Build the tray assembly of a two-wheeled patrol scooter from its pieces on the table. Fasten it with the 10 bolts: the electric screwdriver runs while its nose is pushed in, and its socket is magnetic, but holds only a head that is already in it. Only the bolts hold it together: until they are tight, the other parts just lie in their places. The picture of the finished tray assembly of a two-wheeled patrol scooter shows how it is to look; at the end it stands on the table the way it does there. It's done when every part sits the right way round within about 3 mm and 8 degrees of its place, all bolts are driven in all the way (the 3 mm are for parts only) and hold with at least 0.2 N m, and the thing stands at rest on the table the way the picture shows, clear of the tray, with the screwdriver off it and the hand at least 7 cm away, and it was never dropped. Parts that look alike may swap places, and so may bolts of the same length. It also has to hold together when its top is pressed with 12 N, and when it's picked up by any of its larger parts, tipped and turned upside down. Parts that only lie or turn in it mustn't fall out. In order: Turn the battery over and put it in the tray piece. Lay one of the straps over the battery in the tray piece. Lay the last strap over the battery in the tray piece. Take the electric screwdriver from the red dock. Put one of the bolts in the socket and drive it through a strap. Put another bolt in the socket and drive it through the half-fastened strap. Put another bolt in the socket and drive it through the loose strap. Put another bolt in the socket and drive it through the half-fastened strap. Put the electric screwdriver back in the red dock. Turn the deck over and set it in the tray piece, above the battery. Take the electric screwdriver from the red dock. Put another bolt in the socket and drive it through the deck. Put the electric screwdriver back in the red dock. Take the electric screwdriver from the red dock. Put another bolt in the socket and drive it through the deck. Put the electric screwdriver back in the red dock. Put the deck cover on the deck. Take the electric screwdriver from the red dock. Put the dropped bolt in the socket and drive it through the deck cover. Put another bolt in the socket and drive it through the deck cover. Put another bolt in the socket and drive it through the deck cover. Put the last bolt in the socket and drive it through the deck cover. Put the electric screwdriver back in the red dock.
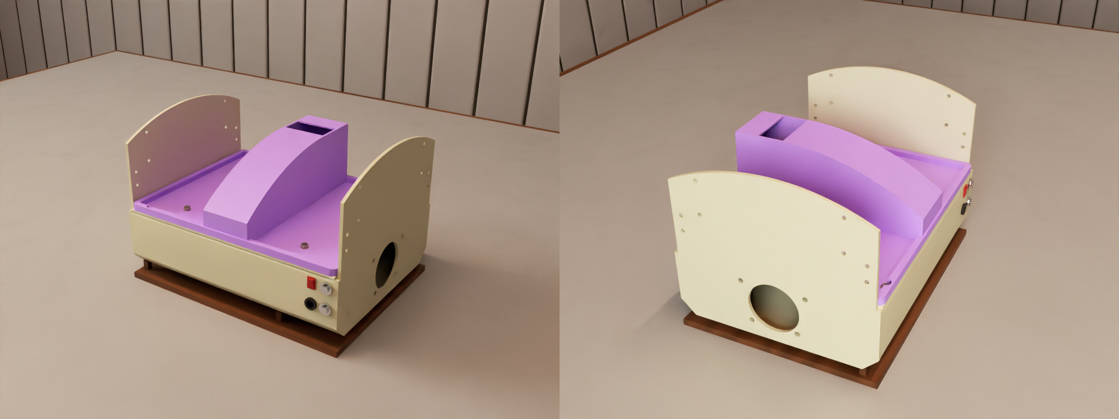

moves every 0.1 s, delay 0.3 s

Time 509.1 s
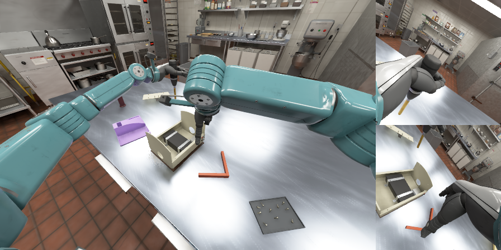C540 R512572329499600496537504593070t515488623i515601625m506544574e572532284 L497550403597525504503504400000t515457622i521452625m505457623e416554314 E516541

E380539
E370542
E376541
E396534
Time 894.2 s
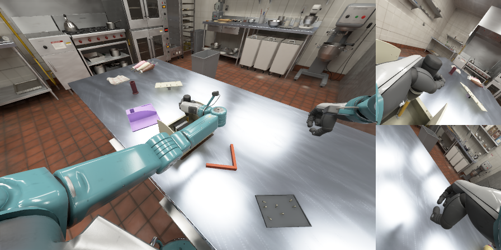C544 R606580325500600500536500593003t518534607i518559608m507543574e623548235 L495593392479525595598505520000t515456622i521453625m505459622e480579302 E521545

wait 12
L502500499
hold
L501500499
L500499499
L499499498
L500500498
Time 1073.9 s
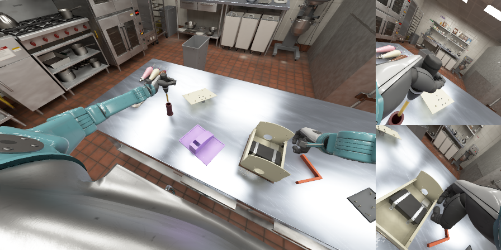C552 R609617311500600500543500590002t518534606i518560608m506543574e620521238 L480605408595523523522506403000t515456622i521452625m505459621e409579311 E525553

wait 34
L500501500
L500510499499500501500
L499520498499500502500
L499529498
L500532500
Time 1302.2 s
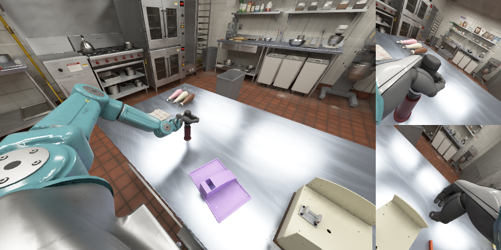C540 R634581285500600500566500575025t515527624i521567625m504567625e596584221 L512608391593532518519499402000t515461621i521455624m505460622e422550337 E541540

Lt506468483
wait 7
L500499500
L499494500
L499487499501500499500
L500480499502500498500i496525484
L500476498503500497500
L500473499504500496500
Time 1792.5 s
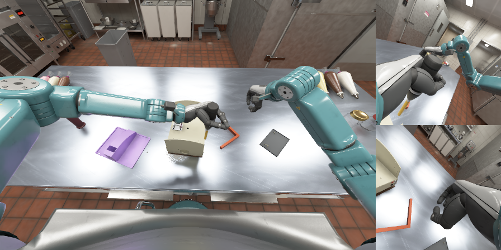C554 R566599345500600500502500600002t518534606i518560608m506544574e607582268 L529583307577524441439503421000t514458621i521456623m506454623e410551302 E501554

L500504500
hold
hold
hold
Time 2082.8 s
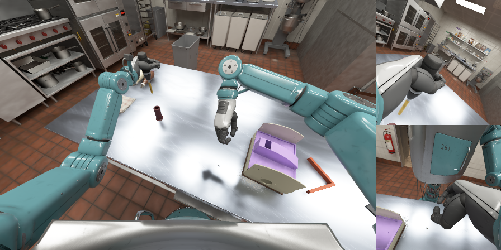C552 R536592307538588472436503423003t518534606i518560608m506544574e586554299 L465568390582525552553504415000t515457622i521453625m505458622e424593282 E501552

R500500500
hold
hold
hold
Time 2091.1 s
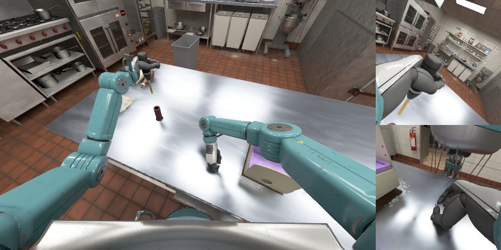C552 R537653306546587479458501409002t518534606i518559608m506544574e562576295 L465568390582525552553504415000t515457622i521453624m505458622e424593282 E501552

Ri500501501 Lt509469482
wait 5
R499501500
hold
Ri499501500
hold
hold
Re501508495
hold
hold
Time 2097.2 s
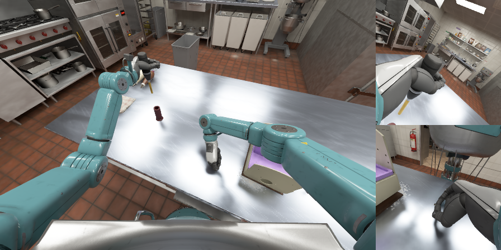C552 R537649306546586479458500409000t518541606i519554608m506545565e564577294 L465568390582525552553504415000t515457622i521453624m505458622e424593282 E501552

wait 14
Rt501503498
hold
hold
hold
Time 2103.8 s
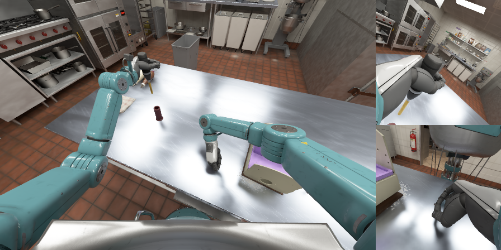C552 R537649306546586479458500409000t518541606i519553607m506545565e564577294 L465568390582525552553504415000t515457622i521452625m505459622e424593282 E501552

R501463499e521483507
R502456500e521474510
R501455501500500500500e516468511
R500455500e512466510
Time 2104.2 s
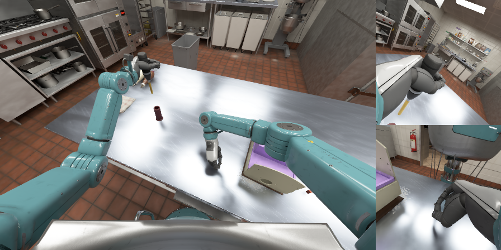C552 R537643305546586479458500409000t518541606i519553607m506545565e568575295 L465568390582525552553504415000t515457622i521452625m505459622e424593282 E501552

R499453498e510463510
R499453499
R500455501e507468506
R501462501e504469505
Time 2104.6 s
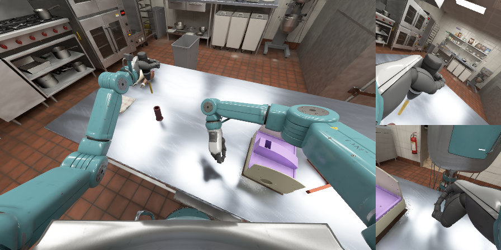C552 R537624306546587480458501409000t518541606i519553607m506545565e576562300 L465568390582525552553504415000t515457622i521452625m505459622e424593282 E501552

R501472501
R500483500
R500492500
R501498500
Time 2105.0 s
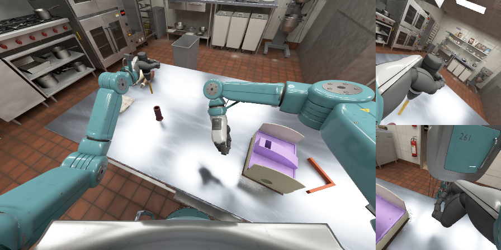C552 R537605305546587480458501409000t518541606i519553607m506545565e579548302 L465568390582525552553504415000t515457622i521452625m505459622e424593282 E501552

hold
hold
hold
hold
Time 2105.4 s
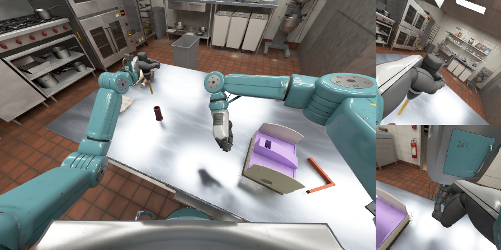C552 R537601306546587479458500409000t518541606i519553607m506545565e580545302 L465568390582525552553504415000t515457622i521452625m505459622e424593282 E501552

Lt509469483 B499499499
B496494495
B491485489
B485475482
B479466475
B474459470
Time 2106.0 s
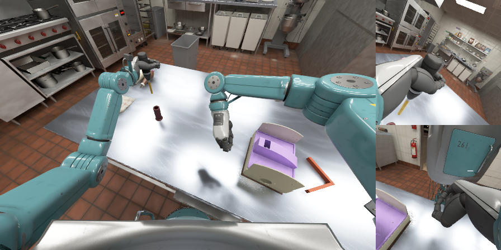C552 R537601305546586479458500409000t518541606i519553607m506545565e580546302 L465569390582525552553504415000t515457622i521452625m505459622e424593282 E501552

B470454466
B467450462
B465447460
B464446459
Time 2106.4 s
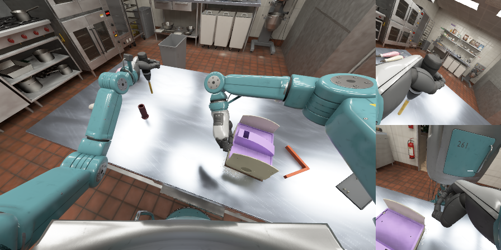C552 R537601305546586479458500409000t518541606i519553607m506545565e583546300 L465569390582525552552504415000t515457622i521452625m505459622e427593281 E501552

B464447460
B466449461
B469452464
B473458468
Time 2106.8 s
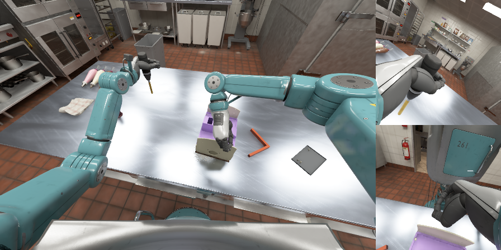C552 R537601305546587479458500409000t518541606i519553607m506545565e580546302 L465568390582525552553504415000t515457622i521452625m505459622e423593282 E501552

B477464473
B482472479
B488481486
B494490493
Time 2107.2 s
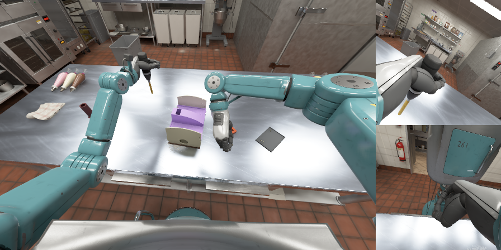C552 R537601306545587479458500409000t518541606i519553607m506545565e579546303 L465568390582525552553504415000t515457622i521452625m505459622e423593282 E501552

hold
hold
hold
hold
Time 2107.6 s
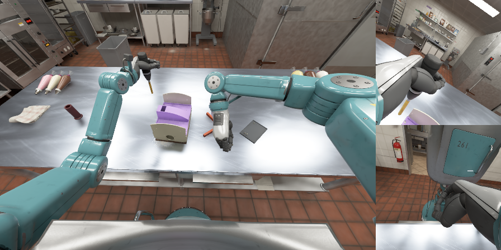C552 R537601306545587479458500409000t518541606i519553607m506545565e579546303 L465568390582525552553504415000t515457622i521452625m505459622e423593282 E501552

hold
hold
hold
hold
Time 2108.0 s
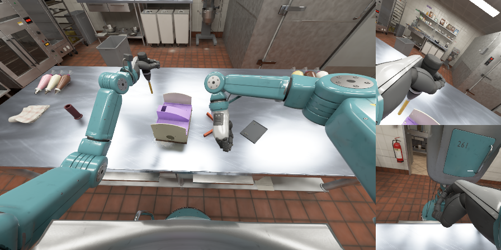C552 R537601306546586479458500409000t518541606i519553607m506545565e580546303 L465568390582525552553504415000t515457622i521452625m505459622e424593282 E501552

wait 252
Li496532479
hold
hold
hold
hold
hold
hold
hold
hold
hold
hold
hold
hold
hold
hold
hold
hold
hold
hold
hold
hold
hold
hold
hold
hold
hold
hold
hold
hold
hold
hold
hold
hold
hold
hold
hold
hold
hold
hold
hold
hold
hold
hold
hold
hold
hold
hold
hold
hold
hold
hold
hold
hold
hold
hold
hold
hold
hold
hold
hold
hold
hold
hold
hold
hold
hold
hold
hold
hold
hold
hold
hold
hold
hold
hold
hold
hold
hold
hold
hold
hold
Li496533478
hold
hold
hold
hold
hold
hold
hold
hold
hold
hold
hold
hold
hold
hold
hold
hold
hold
hold
hold
hold
hold
hold
hold
hold
hold
hold
hold
hold
hold
hold
hold
hold
hold
hold
hold
hold
hold
hold
hold
hold
hold
hold
hold
hold
hold
hold
hold
hold
hold
hold
hold
hold
hold
hold
hold
hold
hold
hold
hold
hold
hold
hold
hold
hold
hold
hold
hold
hold
hold
hold
hold
hold
hold
hold
hold
hold
hold
hold
hold
hold
hold
hold
hold
hold
hold
hold
hold
hold
hold
hold
hold
hold
hold
hold
hold
hold
hold
hold
hold
hold
hold
hold
hold
hold
hold
hold
hold
hold
hold
hold
hold
hold
hold
hold
hold
hold
hold
hold
hold
hold
hold
hold
hold
hold
hold
hold
hold
hold
hold
hold
hold
hold
hold
hold
hold
hold
hold
hold
hold
hold
hold
hold
hold
hold
hold
hold
hold
hold
hold
hold
hold
hold
hold
hold
hold
hold
hold
hold
hold
hold
hold
hold
hold
hold
hold
hold
hold
hold
hold
hold
hold
hold
hold
hold
hold
hold
hold
hold
hold
hold
hold
hold
hold
hold
hold
hold
hold
hold
hold
hold
hold
hold
hold
hold
hold
hold
hold
hold
hold
hold
hold
hold
hold
hold
hold
hold
hold
hold
hold
hold
hold
hold
hold
hold
hold
hold
hold
hold
hold
hold
hold
Lt510469483
hold
hold
hold
hold
hold
hold
hold
hold
hold
hold
hold
hold
hold
hold
R501500503500504500500
R503500507500509500500
R504501511500512500500
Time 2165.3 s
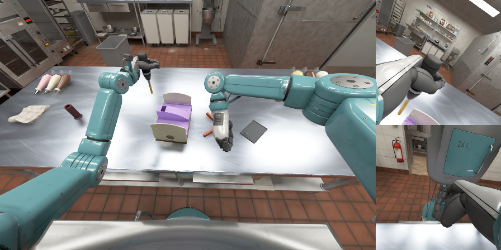C552 R537601306546586479458500409000t518541606i519553607m506545565e580546302 L465568390582525552553504415000t515457622i521453624m505459622e424593282 E501552

R504502512500513500500
R504501511500514500500
R505500511500514500500
R505501511500514500500
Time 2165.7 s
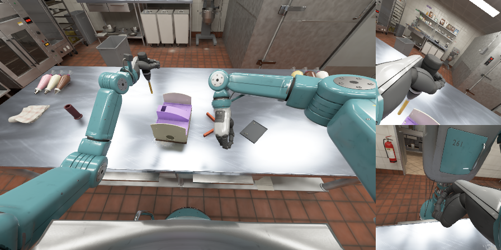C552 R538601308543586474448500414000t518541606i519553607m506545565e581546302 L465568390582525552553504415000t515457622i521453624m505459622e424593282 E501552

R504502510500514500500
R504501510501514500500
R504500510501514500500e509497497
R505501509500514500500
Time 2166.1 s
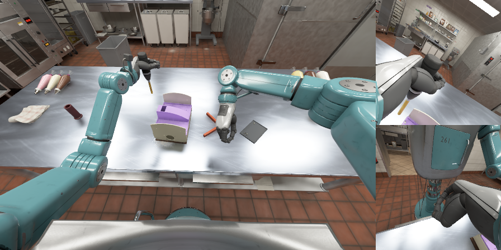C552 R540602313537586465432500427000t518541606i519553607m506545565e584547301 L465568390582525552553504415000t515457622i521453624m505459622e424593282 E501552

R506502510500514500500
R505502510500514500500
R504501510500514500500
R504501509500514500500
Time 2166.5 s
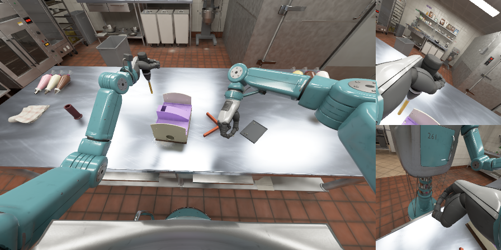C552 R541602317529586459418500443000t518541606i519553607m506545565e588547299 L465568390582525552553504415000t515457622i521453624m505459622e424593282 E501552

R505501509501514500500
R506501510501514500500
R505501510500514501500
R504502510500514501500
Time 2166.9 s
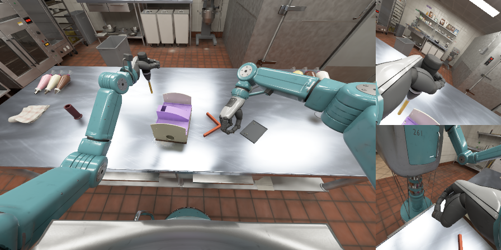C552 R543603321520586453408500462000t518541606i519553607m506545565e591548298 L465568390582525552553504415000t515457622i521453624m505459622e424593282 E501552

R504502511500514500500e507498496
R505501511500514500500
R504500510500514500500
R504500509500513500500
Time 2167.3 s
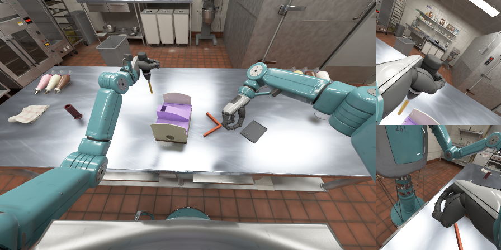C552 R544603325509587451402500482000t518541606i519553607m506545565e595549295 L465568390582525552553504415000t515457622i521453624m505459622e424593282 E501552

R505500510501513500500
R505500510501514500500
R505501510500514500500
R505502510500514500500
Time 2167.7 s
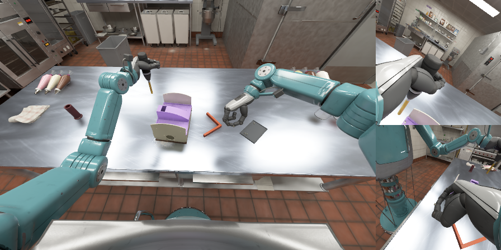C552 R546604330499586450400500502000t518541606i519553607m506545565e599549293 L465569390582525552553504415000t515457622i521453624m505459622e424593282 E501552

R505502510500514500500
R505501509500514500500
R505501509500514500500e511497493
R506501509500514500500
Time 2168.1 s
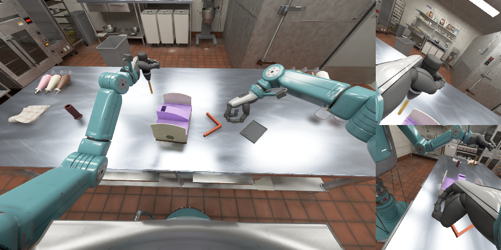C552 R548604334489587451403500523000t518541606i519553607m506545565e603549291 L465569390582525552553504415000t515457622i521453624m505459622e424593282 E501552

R506501509500514500500
R505500509501514500500
R504501508501514500500
R504502508500513501500
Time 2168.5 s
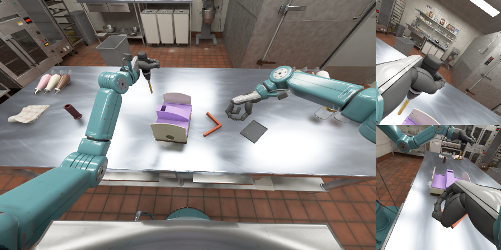C552 R550604338479586454410501543000t518541606i519553607m506545565e607548288 L465568390582525552553504415000t515457622i521453624m505459622e424593282 E501552

R503502506500510501500
R502501503500506500500
R501500501
hold
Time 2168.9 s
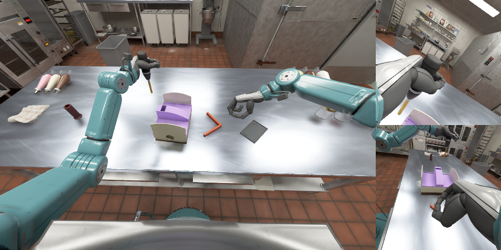C552 R551605342470587460420500560000t518541606i519553607m506545565e611548284 L465568390582525552553504415000t515457622i521453624m505459622e424593282 E501552

R500500500
hold
hold
hold
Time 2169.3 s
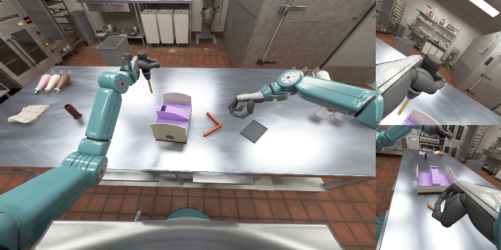C552 R552605343468586461423500564000t518541606i519553607m506545565e612548283 L465568390582525552553504415000t515457622i521453624m505459622e424593282 E501552

hold
Re499510498
Re498518496
Re498520496
Re497520497
Re496520497
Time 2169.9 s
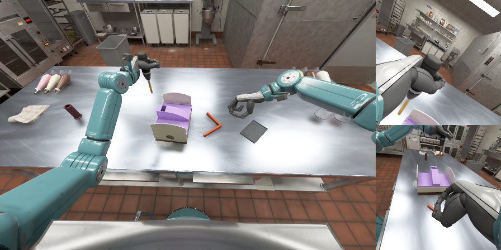C552 R552605343468586461423500564000t518541606i519553607m506545565e612550283 L465568390582525552553504415000t515457622i521453624m505459622e424593282 E501552

Re495520497
Re494520497
Re493520498
Re491520498
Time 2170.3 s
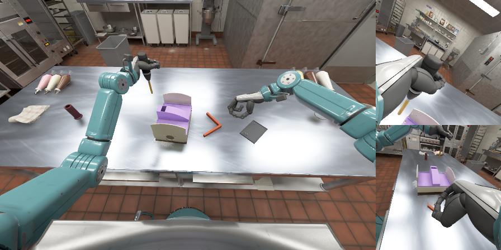C552 R552606343468586461423500564000t518541606i519553607m506545565e610559281 L465569390582525552553504415000t515457622i521453624m505459622e424593282 E501552

Re489520499
Re488520499
Re486520499
Re487516500
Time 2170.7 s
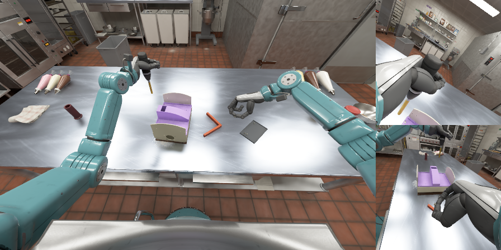C552 R552605343468587462423500564000t518541606i519553607m506545565e607567280 L465568390582525552553504415000t515457622i521453624m505459622e424593282 E501552

hold
hold
hold
R500500500
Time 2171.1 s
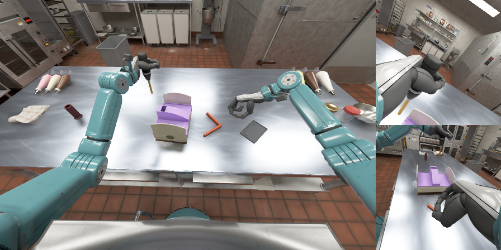C552 R552606343468586462423500564000t518541606i519553607m506545565e602575279 L465568390582525552553504415000t515457622i521453624m505459622e424593282 E501552

hold
hold
hold
hold
hold
hold
hold
hold
hold
hold
hold
hold
hold
hold
hold
hold
hold
hold
hold
hold
hold
hold
hold
hold
hold
hold
Li496532478
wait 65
R500498500 L501499499
R500488499 L509496495500504501500
R500478499 L519492491500508500500
R499473501496501504500 L529488485500511500500
R496474504492503509500 L536487480499513501500
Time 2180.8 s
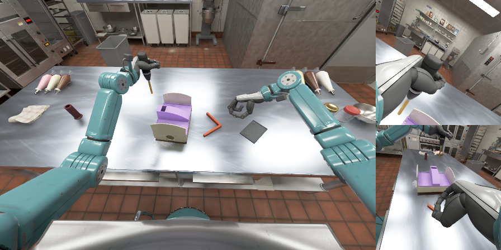C552 R552605343468587462423500564000t518541606i519553607m506545565e602576280 L465568390582525552553504415000t515457622i521453624m505459622e424593282 E501552

R490485506487506515500 L539486477499515501500
R484496506484508519500 L539485475499516500500
R481503506482508521500 L539485475500516500500
R480504506482508522500 L540485476500517500500
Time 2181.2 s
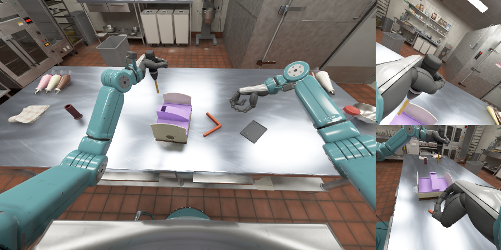C552 R551595344462582458425499566000t518541606i519553607m506545565e601573282 L477564384589525539539504408000t515457622i521453624m505459622e424592283 E501552

R479505506482508522500 L541485476500517500500e504490511
R478505506482508521500 L542485477499516500500e499485514
R478504505482508521500 L541486479499516500500
R479505504482509522500 L540486480500516501500e504481515
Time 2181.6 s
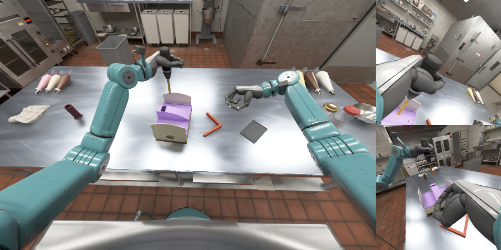C552 R542593346435554446434495575000t518541606i519553607m506545565e594577284 L494558372595525517517504401000t515457622i521453624m505459622e426590286 E501552

R484510503484509522500 L540486479500516501500e503479516
R490514502486508521500 L539485478500516500500e501475518
R495515501489506516500 L540485477500516500500e503472518
R498511500493504511500 L541485478500515500500
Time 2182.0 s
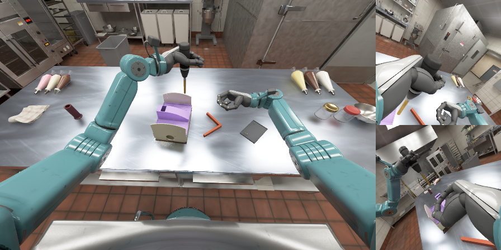C552 R532594348417514446445497583000t518541606i519553607m506545565e585584284 L513552362597525494493503400000t515457622i521453624m505459622e427583292 E501552

R500506499497502506500 L541486480500515500500
L539488482500514501500
L529489486500511501500e522485507
L519491490500507500500
